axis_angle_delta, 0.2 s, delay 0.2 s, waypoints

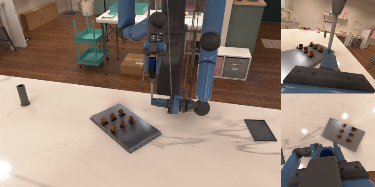R 392 -20 261, 52 2 -85, 0 -100 -2, 35. L 381 -10 93, 0 -100 0, -100 0 0, 3. Camera 1369 166 747, -83 -20 -52, -24 97 0

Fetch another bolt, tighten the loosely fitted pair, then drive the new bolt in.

right position: 0.0 0.0 -0.1; rotation: -0.24 0.97 -0.05 0.9; gripper: 0.0
left position: 0.0 0.0 0.2; rotation: -0.33 0.52 0.79 0.2; gripper: 0.5
